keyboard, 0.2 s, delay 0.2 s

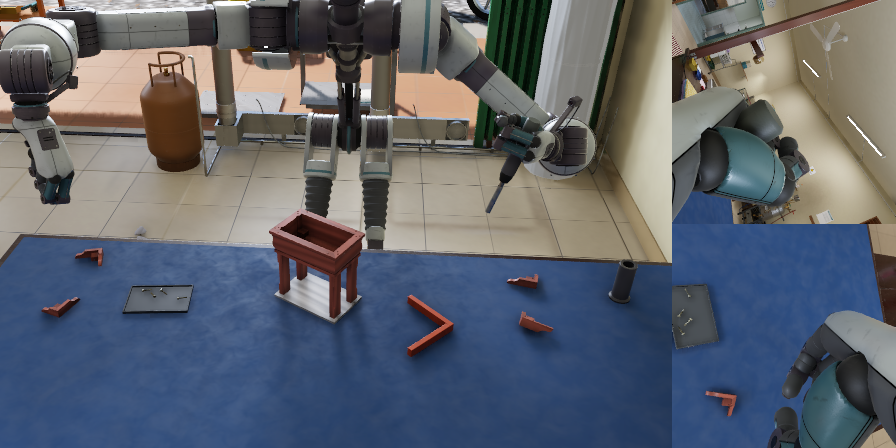R -590 720 1208, -45 87 21, 57 46 -68, 3, tips 24 41 133, 27 75 135, 8 54 93. L 302 601 1269, -94 -32 8, 7 3 100, 0, tips 48 -80 125, 30 -52 80, 8 -50 80. Base. Camera 1803, 0 55 83, 100 0 0

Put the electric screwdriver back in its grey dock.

R> x1 L> d45 s8 q5 l2 middle -1 0 0
